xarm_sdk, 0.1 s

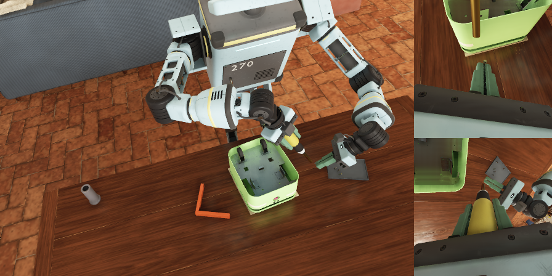R 524 -12 1054, 8 48 -87, -52 77 37, 36. L 535 105 878, -14 -70 -70, -93 33 -14, 2. Base. Camera 1095 -323 1862, -64 5 -77, 23 97 -13
right.set_servo_cartesian([524.1, -11.5, 1053.5, 156.7, 18.3, -153.8])
right.set_gripper_position(276)
left.set_servo_cartesian([534.9, 105.1, 877.9, -168.4, -44.7, -117.7])
left.set_gripper_position(13)
base.move(0.0, 0.0, 0.0)

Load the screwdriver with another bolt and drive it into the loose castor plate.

right.set_servo_cartesian([525.3, -7.6, 1048.5, 156.5, 18.7, -153.9])
right.set_gripper_position(198)
left.set_servo_cartesian([538.4, 96.0, 883.6, -178.0, -47.4, -103.3])
left.set_gripper_position(0)
base.move(0.0, -0.2, 0.0)
